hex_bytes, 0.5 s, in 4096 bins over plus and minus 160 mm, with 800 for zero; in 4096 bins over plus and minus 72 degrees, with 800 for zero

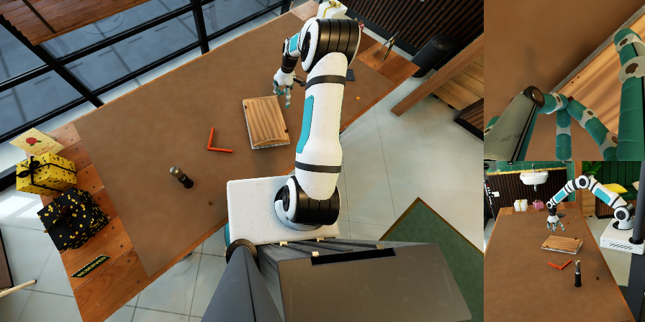R 212 753 712, 0 100 -1, -100 0 1, 1, tips 0 -7 143, 89 -29 145, 7 7 144, -7 7 144, -90 -29 145. Base. Camera 836, 0 93 38, 100 0 0

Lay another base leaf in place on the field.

8168A88B580580372BFFF800800800800800800800800800800800800800800800800800800
